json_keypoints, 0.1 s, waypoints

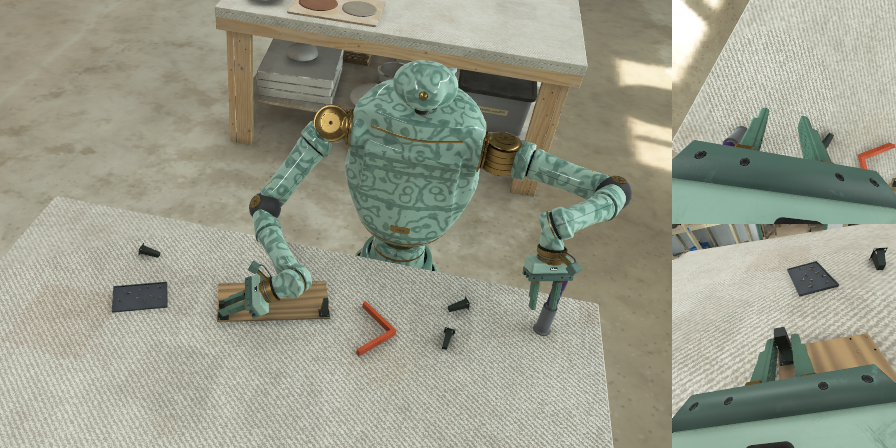R 564 -416 44, 27 -85 -46, -95 -32 4, 21. L 495 389 223, 32 9 -94, 32 -95 2, 42. Base. Camera 1770 53 1441, -75 -12 -65, -21 98 7
{"right": {"points": [531.8, -314.1, 98.7, 583.5, -409.1, 43.0, 545.1, -422.2, 44.4]}, "left": {"points": [456.7, 378.6, 336.2, 505.1, 360.1, 223.6, 485.1, 418.6, 222.4]}, "base": [0.0, 0.0, 0.000]}

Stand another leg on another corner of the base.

{"right": {"points": [532.3, -314.9, 98.2, 587.9, -408.7, 42.2, 540.3, -424.5, 43.9]}, "left": {"points": [456.9, 378.8, 336.3, 505.3, 359.8, 223.8, 485.5, 418.4, 222.4]}, "base": [0.5, -0.5, 0.000]}
